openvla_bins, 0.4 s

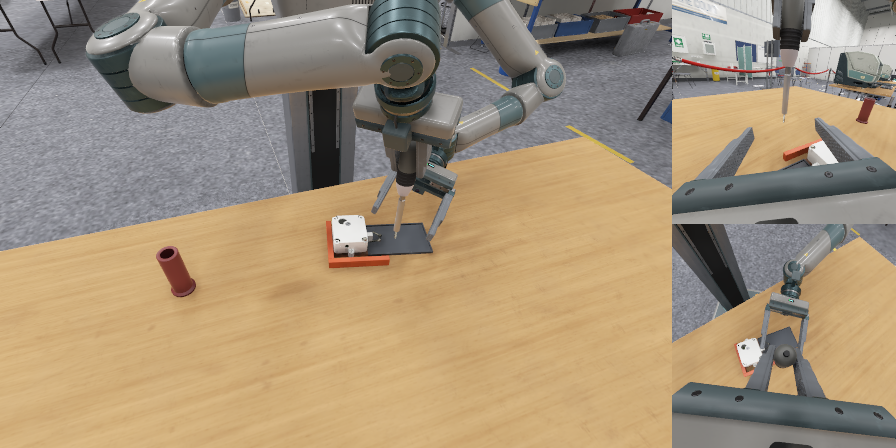R 122 -98 579, 22 32 92, 90 31 -32, 32. L 139 -9 715, -45 72 -52, -88 -44 15, 113. Base. Camera 589, 0 -73 -69

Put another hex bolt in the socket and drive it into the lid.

128 128 128 128 128 128 45 130 126 133 188 67 173 224 128 128 128
